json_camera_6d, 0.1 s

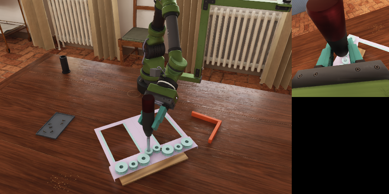R 8 80 768, -43 85 -30, -86 -28 42, 38. Camera 1478, -1 -81 -58
{"arm": {"position": [0.008, 0.080, 0.768], "rotation": [-0.275, -0.444, -0.853, -0.860, -0.284, 0.425], "gripper": 0.038}}

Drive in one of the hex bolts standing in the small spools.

{"arm": {"position": [0.009, 0.081, 0.769], "rotation": [-0.275, -0.443, -0.853, -0.860, -0.284, 0.424], "gripper": 0.000}}
